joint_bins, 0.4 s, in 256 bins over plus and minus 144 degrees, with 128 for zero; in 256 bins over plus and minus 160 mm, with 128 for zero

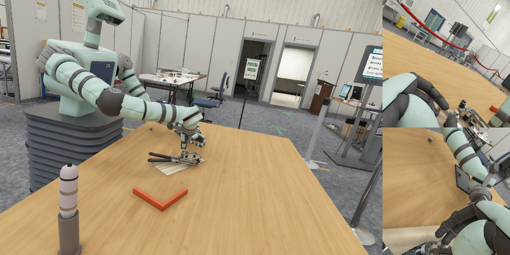R joints 76 35 -64 63 131 -79 -46, 566 -59 63, 0 0 -100, -18 98 0, 13, tips 12 27 105, 20 52 105, 6 53 105. L joints 43 9 0 54 112 -70 13, 598 30 53, -25 -95 -18, -97 25 0, 5, tips 15 -27 91, 15 -52 92, 6 -36 62. Torso joints 206. Base. Camera 739 -944 449, -16 94 -30, 97 21 14

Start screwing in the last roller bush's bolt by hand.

127 127 128 127 128 128 127 40 128 128 128 128 128 128 128 128 128 128 128 128 128 128 128 128 16 128 128 128 128 128 128 128 128 128 128 128 128 128
